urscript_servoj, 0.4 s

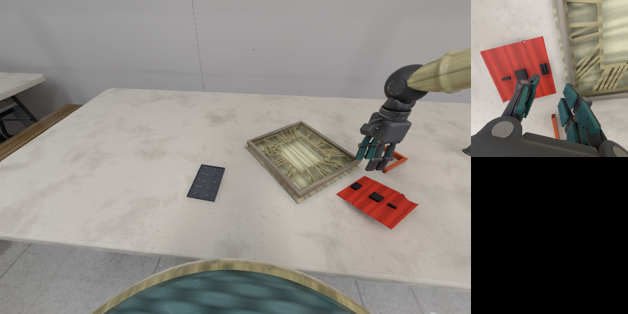R joints 164 33 5 120 -46 -61 110, 569 -378 865, -12 -9 -99, 99 10 -13, 46. Torso joints 412. Base. Head 6 44. Camera 131 8 1263, 71 8 -70, 11 -99 0
servoj([2.8541, 0.5799, 0.0832, 2.1023, -0.7998, -1.0594, 1.9240])
rq_move(150)
set_torso([0.412])
set_base([0.000, 0.000, 0.0000])
set_head([0.1089, 0.7754])

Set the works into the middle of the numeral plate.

servoj([2.9071, 0.4579, -0.0286, 2.1550, -0.6893, -0.9971, 2.3232])
set_base([0.000, 0.000, -0.0003])
